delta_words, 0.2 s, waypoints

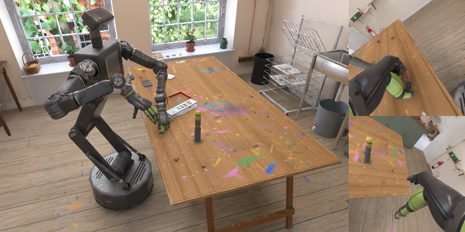R -162 660 999, 0 100 0, 97 0 -25, 96, tips 15 -12 123, 21 106 124, 4 106 125, -13 107 122, -28 104 102. L -121 974 1301, -12 99 -4, -31 0 95, 21, tips 17 -22 106, 17 -72 108, 6 -44 74, -10 -40 66, -21 -39 60. Base. Camera 980, -2 55 84, 100 3 0

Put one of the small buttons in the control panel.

L left 1 near 1 cw 1 close 5t501495500i501505500m500500500r500500500l500500500 B500500500
